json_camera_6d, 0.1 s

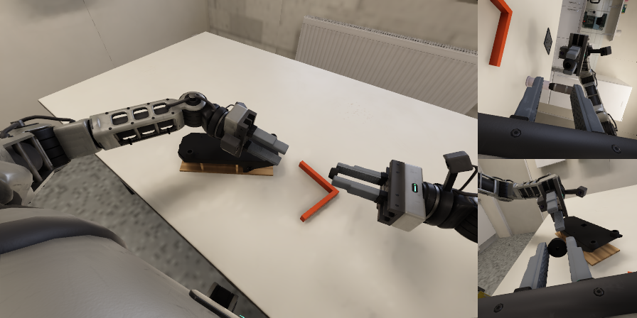R 194 31 391, -89 -30 35, 46 -68 57, 24. L 82 -11 429, 87 47 -13, 13 -49 -86, 37. Base. Head 27 50. Camera 493, 0 -64 -77
{"right": {"position": [0.194, 0.031, 0.391], "rotation": [-0.064, -0.667, -0.742, 0.456, -0.681, 0.573], "gripper": 0.024}, "left": {"position": [0.082, -0.011, 0.429], "rotation": [0.473, -0.731, 0.491, 0.135, -0.491, -0.861], "gripper": 0.037}, "base": [0.000, 0.000, 0.000], "head": [0.469, 0.873]}

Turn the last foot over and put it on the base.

{"right": {"position": [0.178, 0.024, 0.393], "rotation": [-0.006, -0.646, -0.763, 0.454, -0.682, 0.574], "gripper": 0.000}, "left": {"position": [0.109, -0.004, 0.418], "rotation": [0.455, -0.694, 0.558, 0.025, -0.617, -0.787], "gripper": 0.037}, "base": [0.000, 0.000, 0.000], "head": [0.469, 0.873]}
